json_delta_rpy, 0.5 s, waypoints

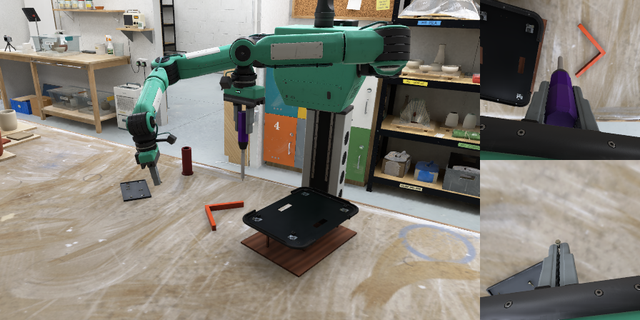R 644 -346 74, -9 16 -98, 83 56 1, 2. L 635 -9 319, 0 1 -100, -18 -98 -1, 29. Base. Camera 1539 510 650, -80 -47 -38, -51 86 1

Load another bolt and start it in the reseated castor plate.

{"right": {"position": {"x": 15.6, "y": -103.9, "z": -20.5}, "rotation": {"roll": -17.3, "pitch": -10.6, "yaw": 14.2}, "grip": 0.03}, "left": {"position": {"x": -24.3, "y": -27.9, "z": 16.9}, "rotation": {"roll": 0.1, "pitch": 0.5, "yaw": -19.2}, "grip": 0.00}, "base": {"forward": 0.0, "left": 0.1, "turn_left": 0.0}}
